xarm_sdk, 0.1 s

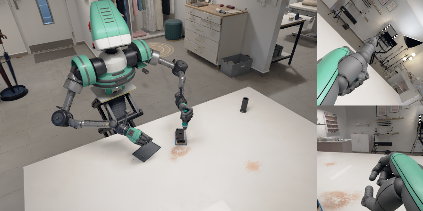R 557 -73 879, 46 67 -59, 86 -17 48, 4, tips 18 33 106, 18 61 108, 6 44 74, -10 40 66, -22 39 60. L 625 71 997, 34 -94 0, -94 -34 -4, 0, tips 66 -95 80, 22 -37 67, 5 -35 68, -11 -30 63, -27 -37 70. Base. Camera 1316 -552 1738, -67 47 -58, 60 80 -4
right.set_servo_cartesian([556.8, -72.7, 879.4, 140.5, -40.7, 106.8])
right.set_gripper_position(34)
right.move_thumb(17.9, 33.3, 105.8)
right.move_index(18.2, 60.6, 107.9)
right.move_middle(6.1, 43.9, 73.9)
right.move_ring(-10.1, 40.0, 65.8)
right.move_little(-21.7, 39.1, 59.6)
left.set_servo_cartesian([625.4, 71.2, 997.2, -96.8, -88.0, -153.2])
left.set_gripper_position(0)
left.move_thumb(65.8, -94.5, 79.6)
left.move_index(21.8, -37.0, 66.8)
left.move_middle(4.9, -35.0, 67.8)
left.move_ring(-11.0, -30.0, 62.7)
left.move_little(-27.3, -37.3, 69.9)
base.move(0.0, 0.0, 0.0)

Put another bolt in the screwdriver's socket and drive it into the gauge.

right.set_servo_cartesian([557.2, -72.3, 879.0, 140.6, -40.7, 106.8])
right.set_gripper_position(35)
right.move_thumb(17.9, 33.2, 105.9)
right.move_index(18.3, 60.6, 108.1)
right.move_middle(6.6, 43.9, 74.3)
right.move_ring(-10.1, 39.9, 65.8)
right.move_little(-21.5, 39.0, 59.6)
left.set_servo_cartesian([625.3, 71.7, 992.9, -96.8, -88.1, -153.3])
left.move_thumb(64.2, -95.3, 79.8)
left.move_index(21.7, -39.2, 62.3)
left.move_middle(5.6, -37.3, 63.2)
left.move_ring(-11.1, -32.6, 58.7)
left.move_little(-27.3, -37.3, 68.0)
